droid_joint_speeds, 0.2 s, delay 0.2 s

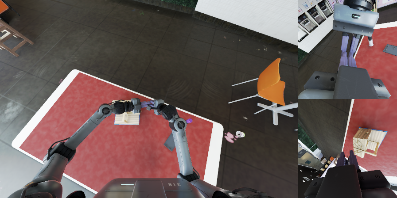R joints -11 -7 -11 114 -29 -66 120, 452 -23 361, 52 42 -74, -82 0 -57, 16. L joints 15 35 -41 101 -40 1 -10, 443 2 373, 26 -89 -37, -82 0 -57, 6. Torso joints 703. Base. Head 0 69. Camera 216 0 1050, 36 0 -93, 0 -100 0

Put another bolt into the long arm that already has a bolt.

[-0.01, 0.01, 0.04, -0.02, -0.05, 0.02, -0.02, 0.89, -0.01, 0.03, 0.02, 0.02, 0.00, 0.02, 0.01, 1.00, 0.000, 0.000, 0.000, 0.00, 0.00, 0.00]
